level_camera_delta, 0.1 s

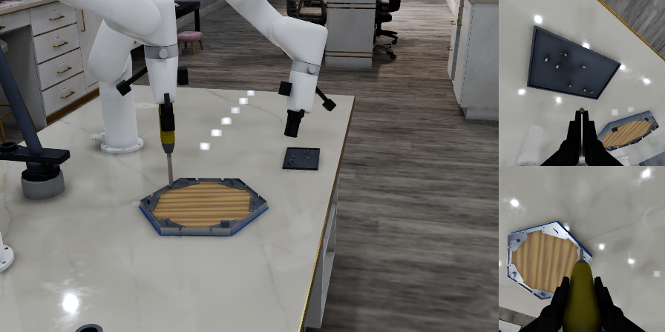R -204 429 1301, 0 100 1, -23 -1 97, 34. L 108 525 1491, -23 94 -25, 26 -19 -95, 2. Camera 620, -1 39 92, 100 2 0

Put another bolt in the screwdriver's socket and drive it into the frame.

R500500499500500500466 L471500495478533489498
